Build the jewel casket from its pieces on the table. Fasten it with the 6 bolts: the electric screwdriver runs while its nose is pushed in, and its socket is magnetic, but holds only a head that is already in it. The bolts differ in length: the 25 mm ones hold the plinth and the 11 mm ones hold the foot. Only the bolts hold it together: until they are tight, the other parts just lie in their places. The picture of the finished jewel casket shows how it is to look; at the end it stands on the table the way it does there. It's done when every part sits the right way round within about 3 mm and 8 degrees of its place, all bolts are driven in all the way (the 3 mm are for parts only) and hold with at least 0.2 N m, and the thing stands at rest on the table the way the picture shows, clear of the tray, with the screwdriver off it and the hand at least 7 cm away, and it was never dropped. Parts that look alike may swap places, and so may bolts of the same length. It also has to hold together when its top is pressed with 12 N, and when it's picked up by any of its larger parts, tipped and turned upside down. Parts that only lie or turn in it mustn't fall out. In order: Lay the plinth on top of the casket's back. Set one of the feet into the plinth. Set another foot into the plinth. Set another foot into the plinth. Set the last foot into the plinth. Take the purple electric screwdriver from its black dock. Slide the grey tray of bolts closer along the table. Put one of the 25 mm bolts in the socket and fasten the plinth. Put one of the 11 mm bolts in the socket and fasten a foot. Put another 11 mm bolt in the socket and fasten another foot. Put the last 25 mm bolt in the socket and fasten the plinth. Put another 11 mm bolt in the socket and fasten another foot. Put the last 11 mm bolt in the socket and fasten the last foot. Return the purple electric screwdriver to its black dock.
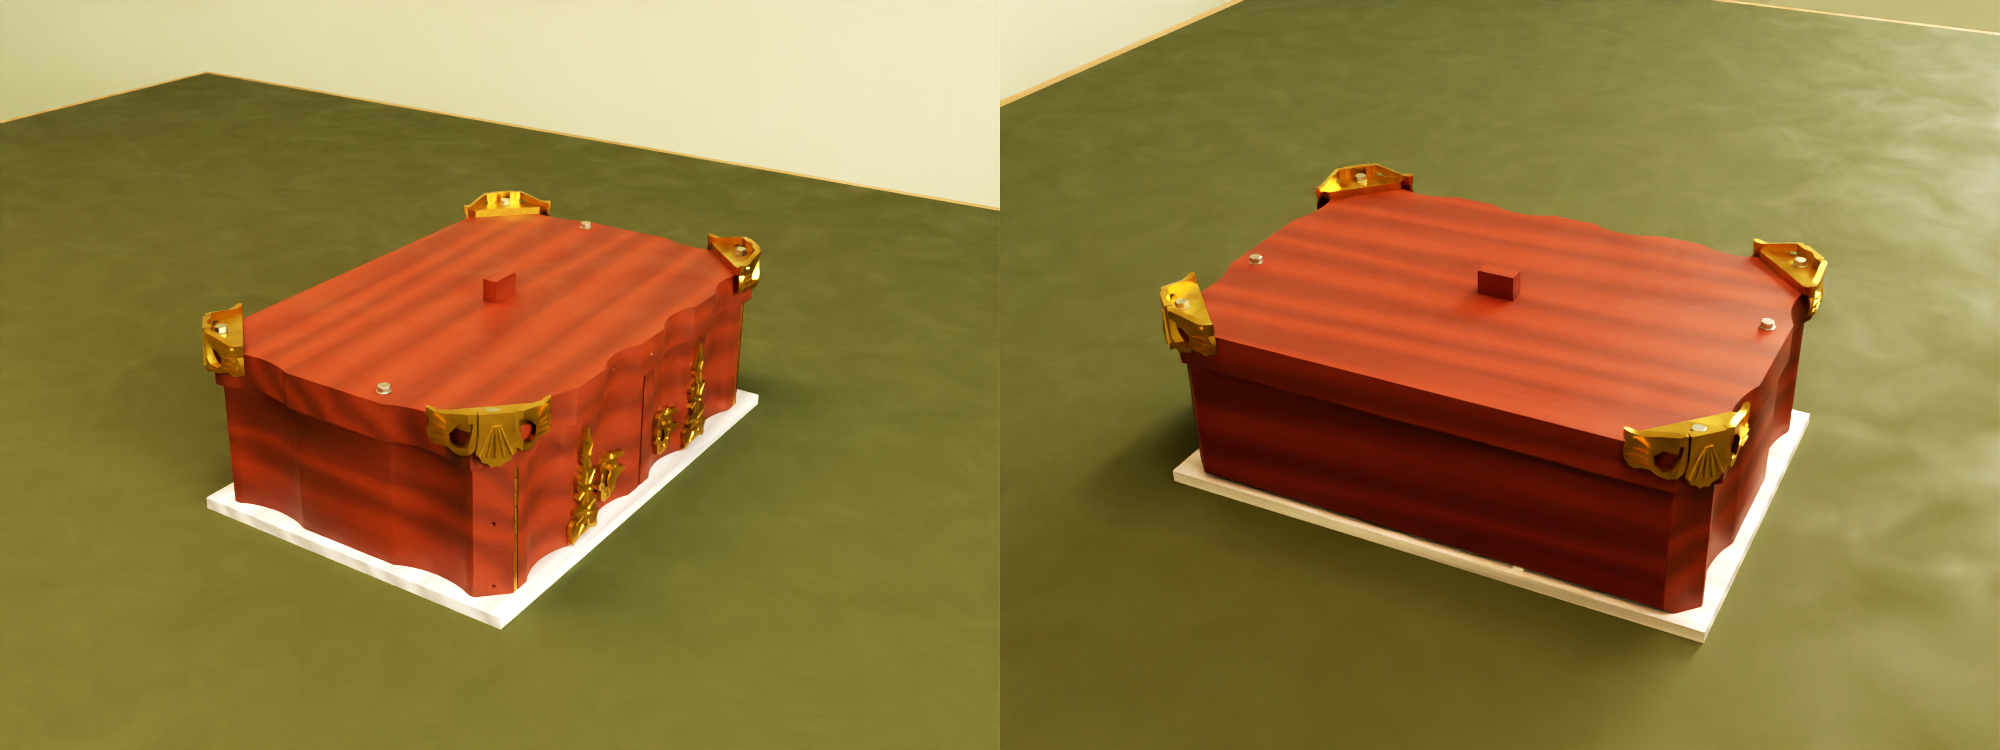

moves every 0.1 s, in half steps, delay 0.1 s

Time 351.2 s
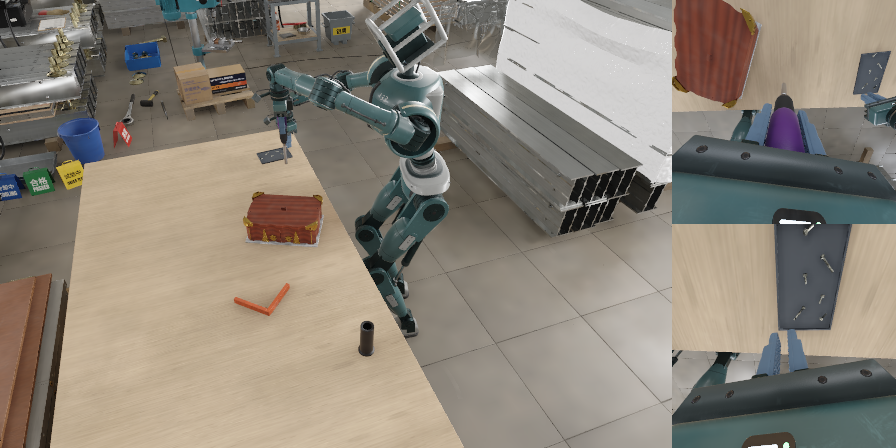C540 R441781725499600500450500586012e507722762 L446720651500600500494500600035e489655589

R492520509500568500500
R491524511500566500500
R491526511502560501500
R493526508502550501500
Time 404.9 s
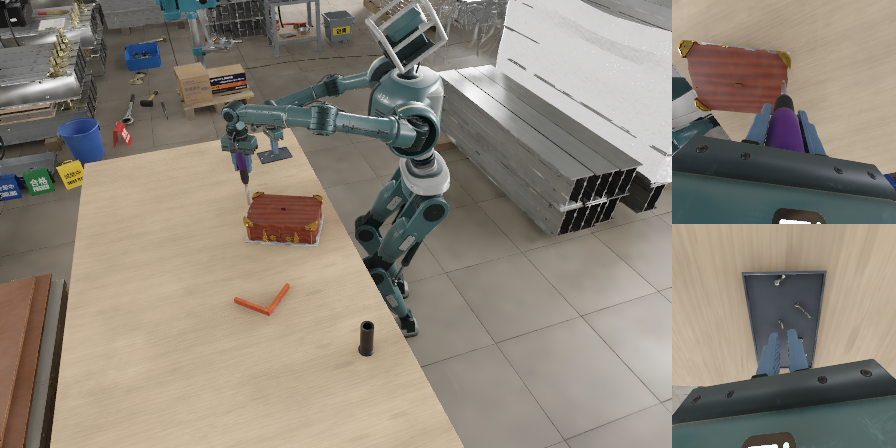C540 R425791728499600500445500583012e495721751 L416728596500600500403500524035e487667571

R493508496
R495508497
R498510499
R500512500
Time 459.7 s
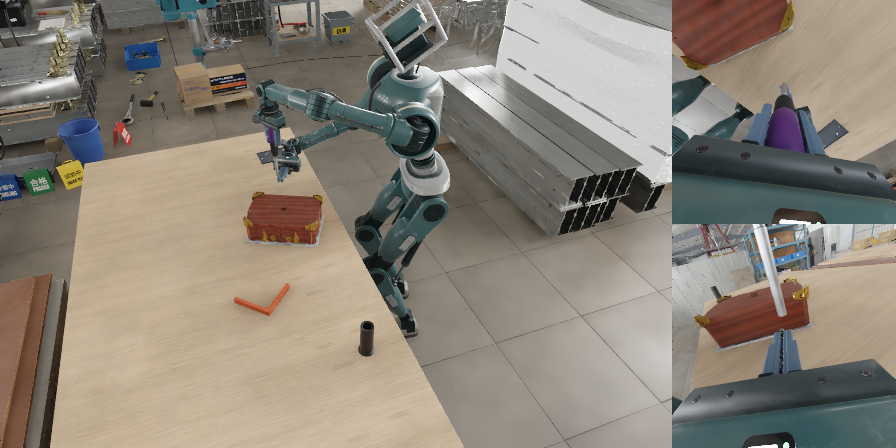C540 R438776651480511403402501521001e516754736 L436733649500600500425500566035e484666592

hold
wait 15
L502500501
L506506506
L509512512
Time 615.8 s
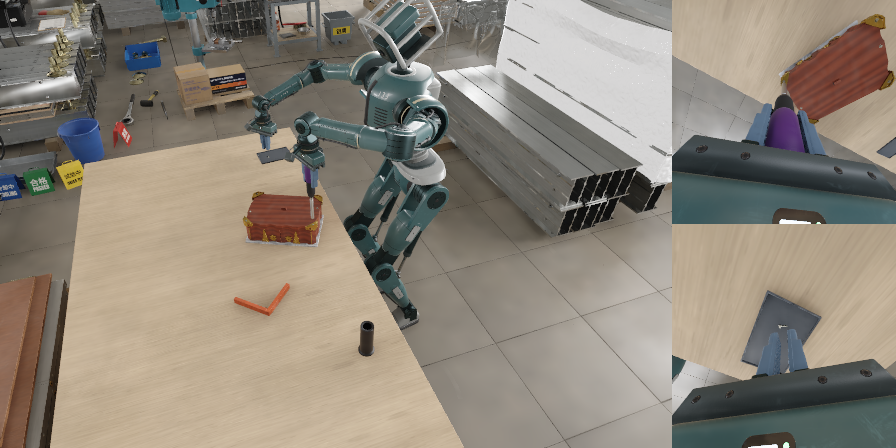C540 R416783724499600499410499544012e478710764 L475727574500600500440500580034e539667536

R495500502500434500500
R496502500500434500500
R495502502500434500500
R496504502500434500500e495494497
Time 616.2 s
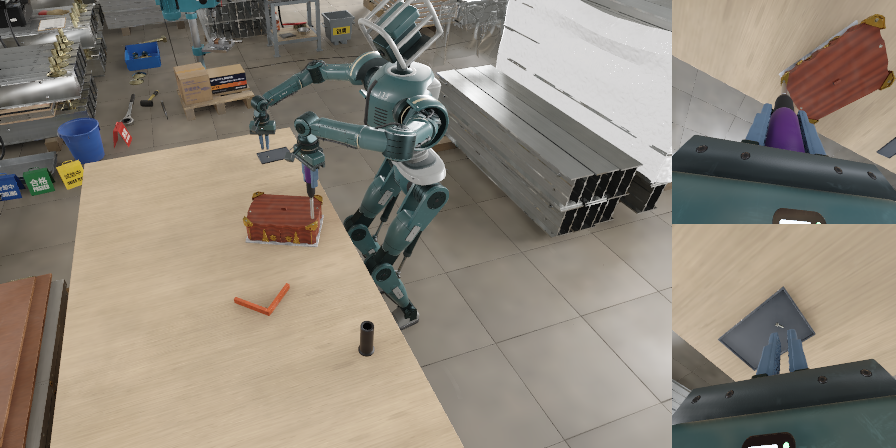C540 R415783724499600499400499497012e477710764 L475727574500600500440500580034e539667536

R496506502500434500500
R496508502500434500500
R496510502500434500500
R495514504500434500500
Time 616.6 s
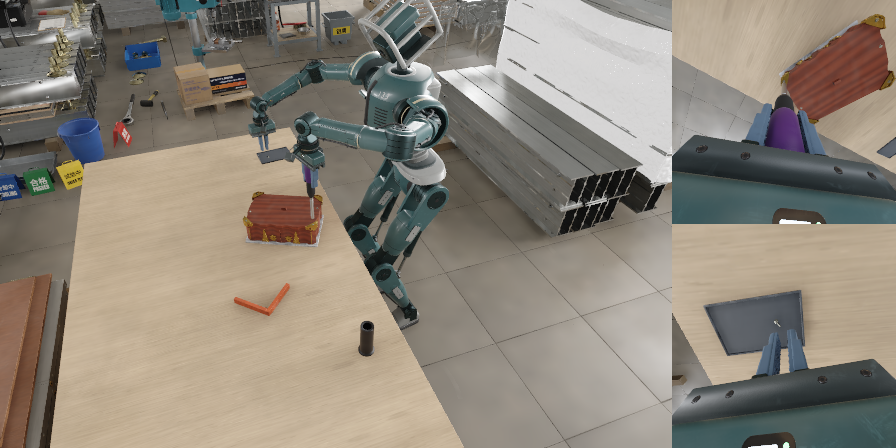C540 R414785725500600499413499451012e476709763 L475727574500600500440500580034e539667536

R494516503500436500500
R495516502500444500500
R497516501500452500500
R497514501500462500500
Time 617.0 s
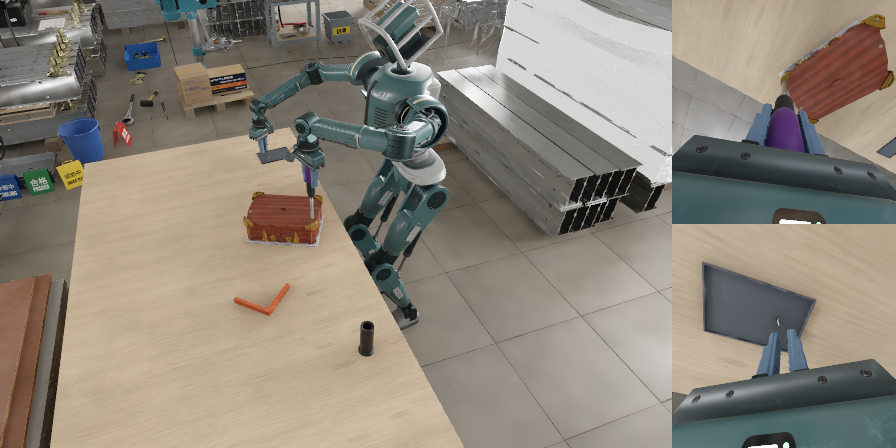C540 R413788725500600499442499418012e475711761 L475727574500600500440500580034e539667536

R497512501500472500500
R499506502500486500500
hold
hold
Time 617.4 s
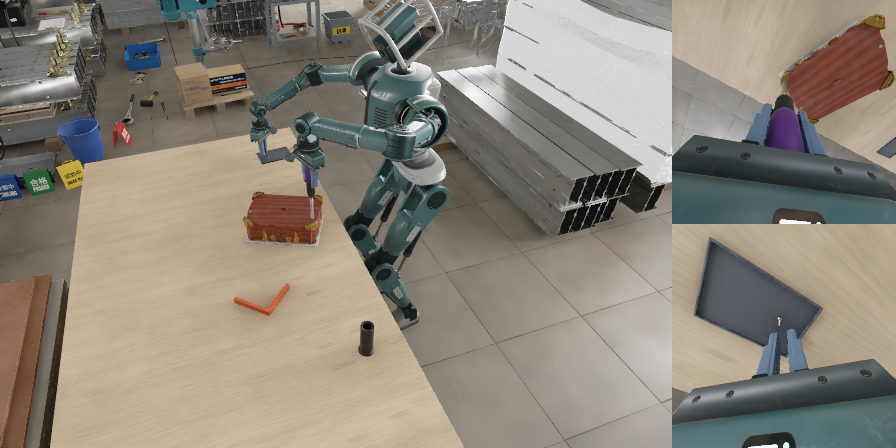C540 R412790726501600499457499410012e475712760 L474727574500600500440500580034e539667536

hold
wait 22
R503502499502510501500
R507506499502522501500
R510508499500530500500
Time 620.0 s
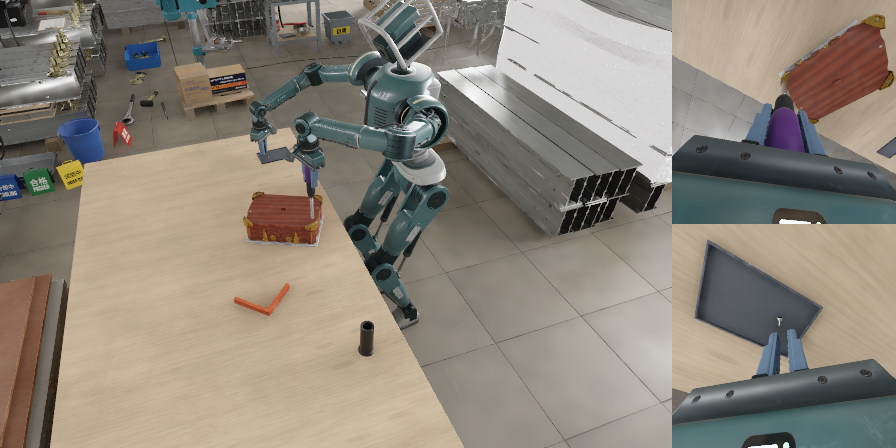C540 R412790726500600499455499411012e475712761 L475727574500600500440500580034e539667536

R510506499500532500500
R509506500500532500500
R507508499499526502500
R504510500499516502500
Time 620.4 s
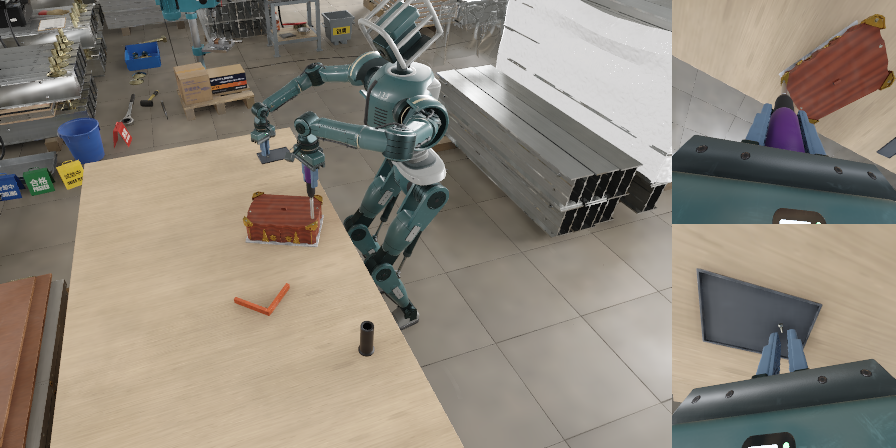C540 R414792725500600499434500425012e476712761 L475727574500600500440500580034e539667536

R503510499
R500512500
R500512500
R500512500500498500495
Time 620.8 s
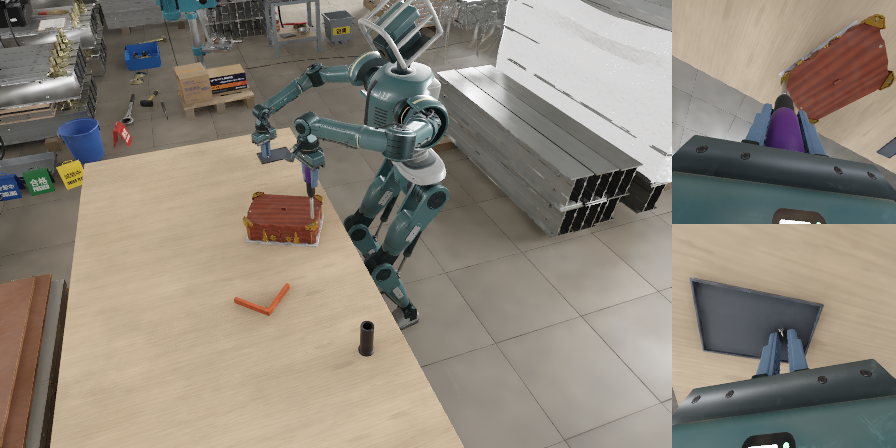C540 R415794725499600499430499428012e476713762 L475727574500600500440500580034e539667536

R500500500500500500500
hold
hold
hold
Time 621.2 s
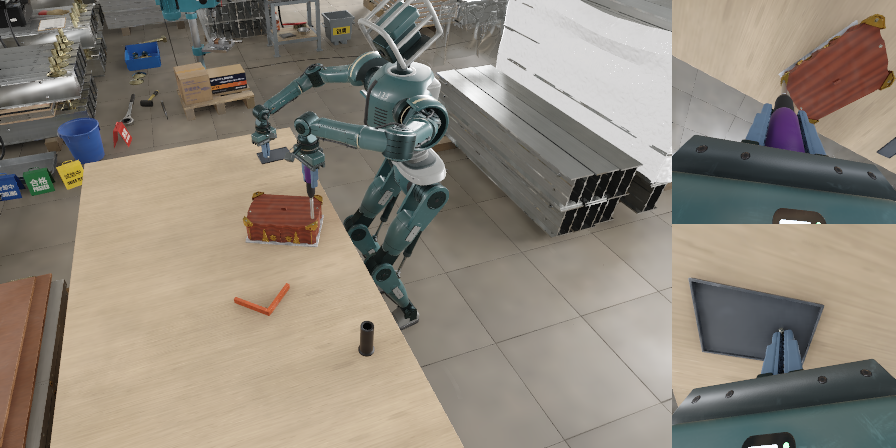C540 R415794725500600499430499428003e476713761 L474727574500600500440500580034e539667536

hold
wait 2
R503500499
R504500498
R504500498
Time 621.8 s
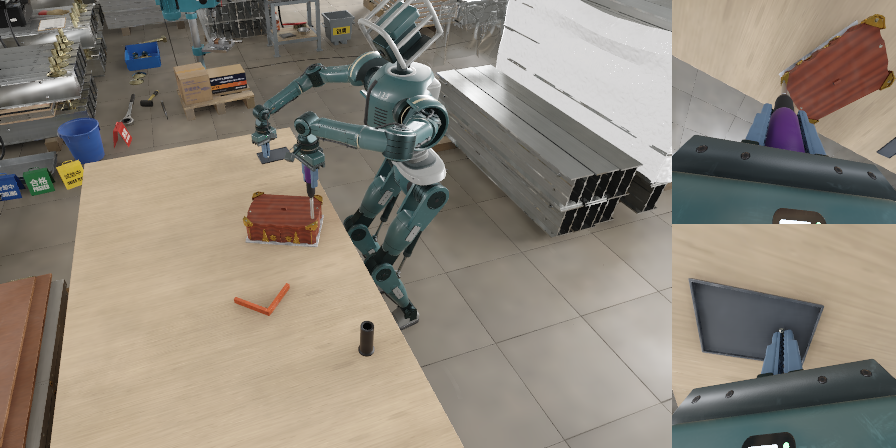C540 R415794725499600499430499428003e476713761 L475727574500600500440500580034e539667536

R504500498500500500495
hold
hold
hold
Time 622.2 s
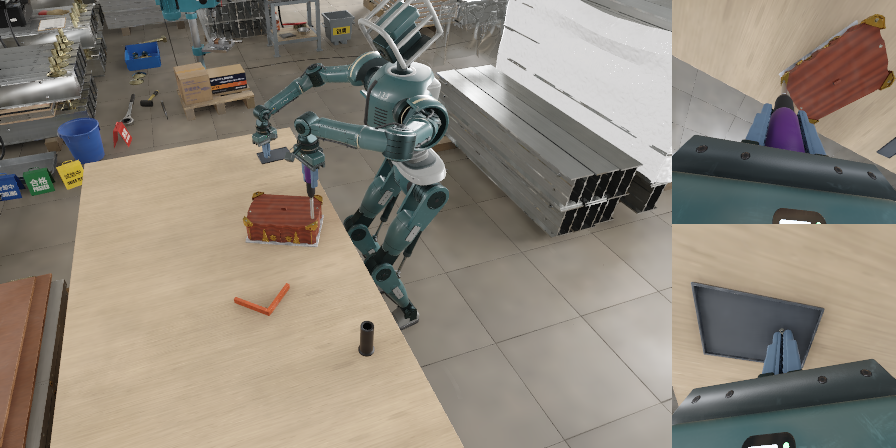C540 R416794725499600499430499428001e476713762 L475727574500600500440500580034e539667536

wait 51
R501486498 L494494510
R501466494498502499500 L481490526
R508456470492506491500 L466486547
R520460433480514479500 L455486564
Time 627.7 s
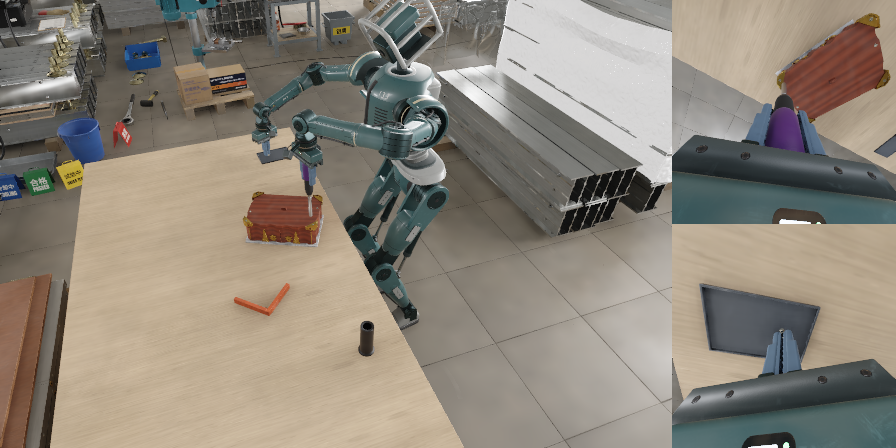C540 R416790723500600498430499429001e477712762 L472726578500600500440500580034e537667537

R528468406471520474500 L447490573
R531472393466522471500 L444494579e429484556
R532478387462524469500 L443496580
R532480387459526470500 L443500580
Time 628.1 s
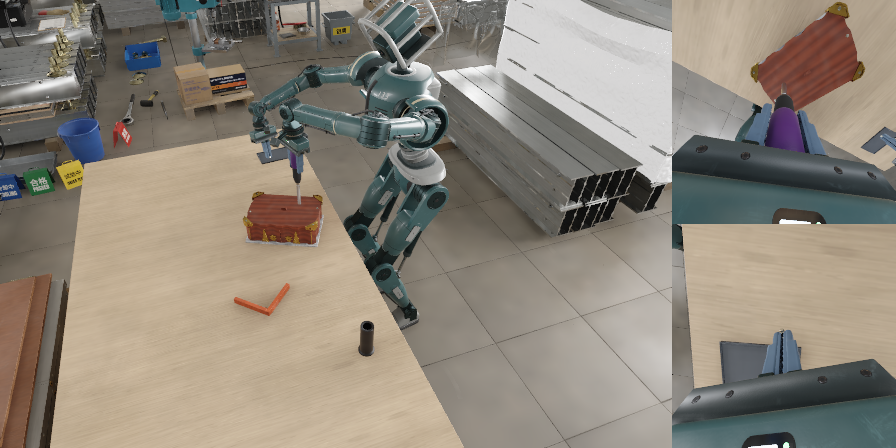C540 R422783703517595475420499440001e473713758 L461724594500600500440500580034e523664547

R530482386456526473500 L442504582
R529484388457526475500 L441506579
R528486385454526476500 L441512579
R527486387453526478500 L442518578e448514583
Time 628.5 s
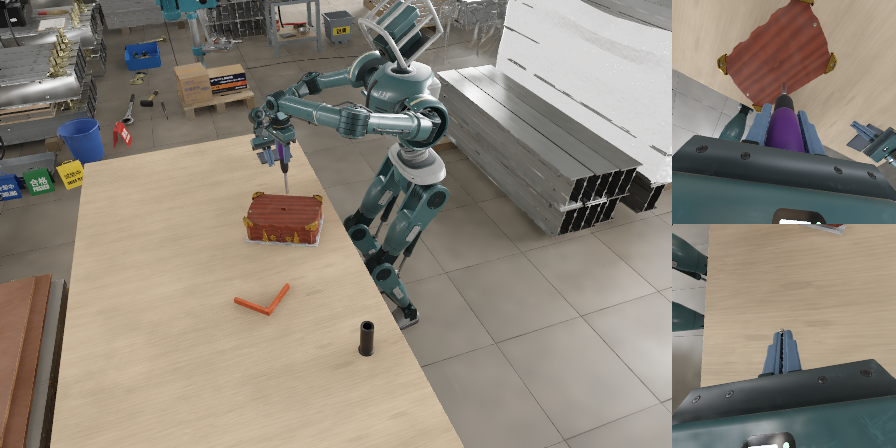C540 R428779679527578443410500457001e472719754 L448726611500600500440500580034e509664562

R524488389453526482500 L449520570
R524488389452526484500 L458520559
R523490391451526486500e522554473 L467520546
R523494391451526488500 L475520532
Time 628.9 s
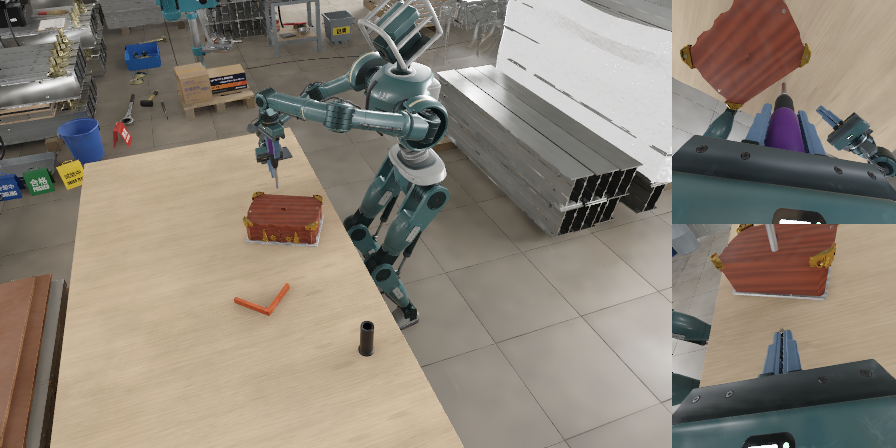C540 R433776655522549416403500475001e475730750 L438730625500600500440500580034e499668578

R520498403457524491500 L483512518
R519502414462520494500
R514504430470516497500 L499498502
R512504447478512499500
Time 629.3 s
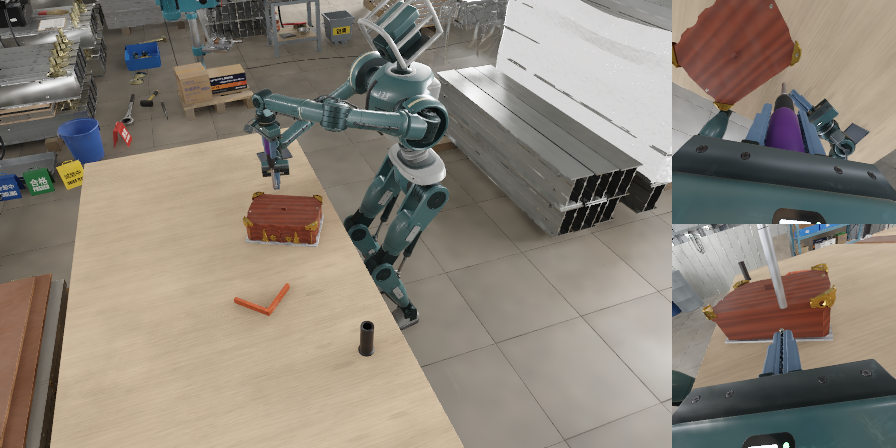C540 R437776635510520403401501490001e481743741 L435733629500600500440500580034e496671584

R507502467487508499500
R502502488
hold
hold
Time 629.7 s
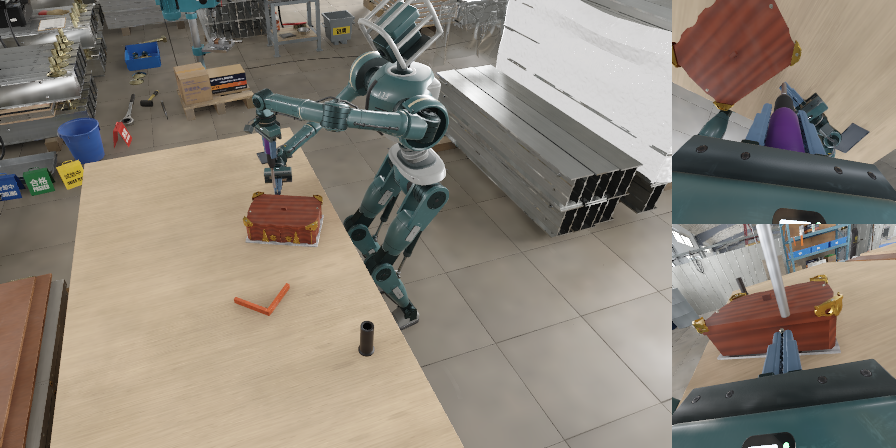C540 R438777630505512401400501495001e485749736 L435733629500600500440500580034e496671584

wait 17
L502500501
L507508504
L513514505
L513516505
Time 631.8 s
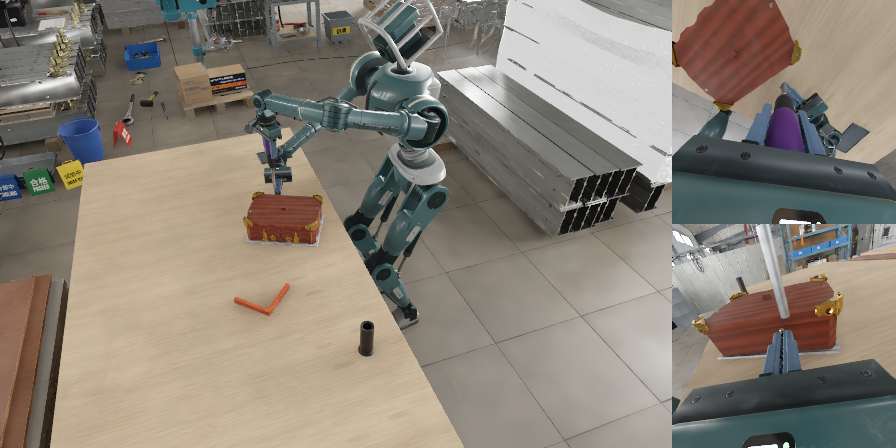C540 R438777630505513401400501495001e485749736 L436734629500600500440500580034e496671584

L507514504
R500498500 L502508501
L500502500
L501500498
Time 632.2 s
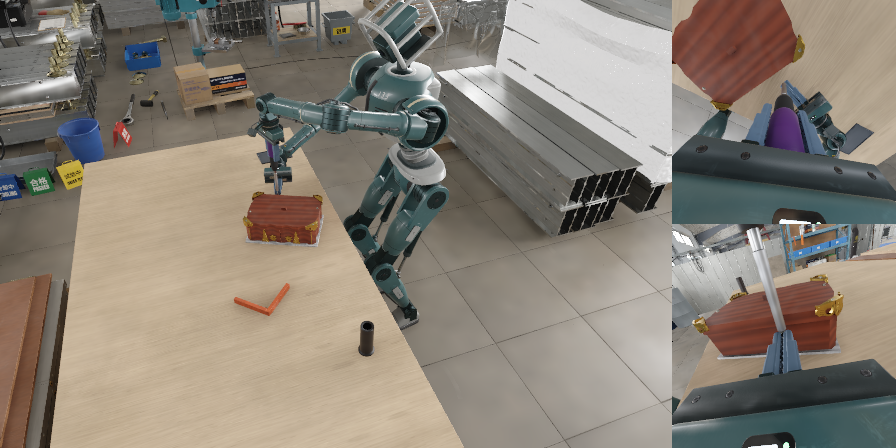C540 R438777630505513401400501495001e485749736 L438737630500600500440500580034e496672583

R500500500 L503500499
L503498502
hold
L499498502
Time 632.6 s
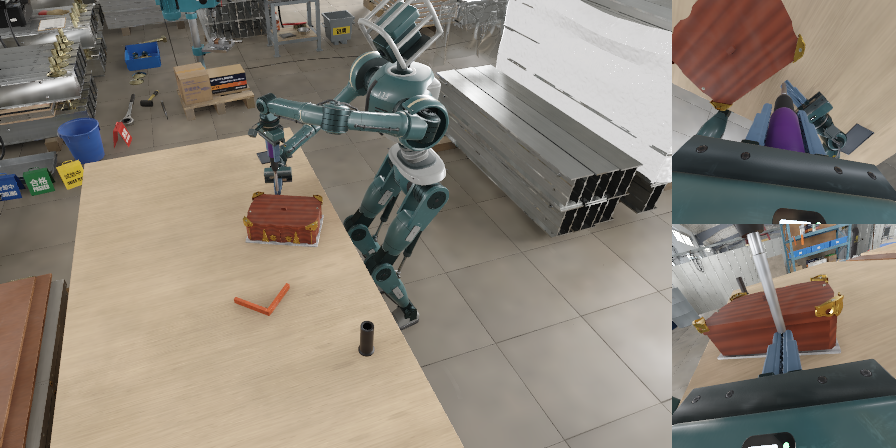C540 R438777630505513401400501495001e485749736 L438737630500600500440500580034e496672583

L497498501
L498498499
L501498498500496500500
L501498498500480500500
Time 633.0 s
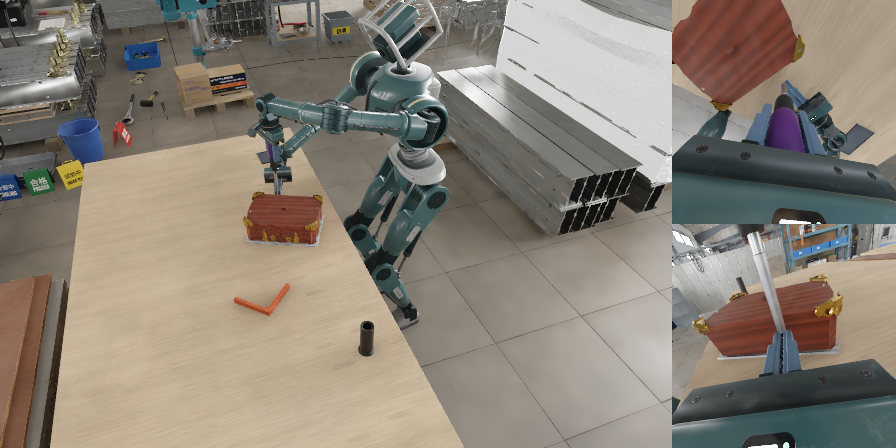C540 R438777630505513401400501495001e485749736 L438737630500600500440500580034e496672583

L502498501500466500500
L501498503500462500500
L500498504500462500500
L498498503500460500500
